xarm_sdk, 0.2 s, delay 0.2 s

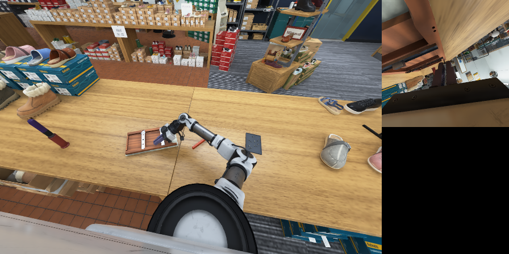R 626 282 69, -47 73 -50, -88 -43 20, 6. Base. Head 9 50. Camera 246 12 706, 64 10 -77, 16 -99 0
arm.set_servo_cartesian([626.3, 282.2, 68.6, 158.8, 57.3, -82.0])
arm.set_gripper_position(47)
base.move(0.0, 0.0, 0.0)
head.move(9.0, 49.9)

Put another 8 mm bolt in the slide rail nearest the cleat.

arm.set_servo_cartesian([615.1, 358.8, 56.6, 181.4, 67.0, -56.3])
arm.set_gripper_position(0)
base.move(0.0, 0.2, 0.0)
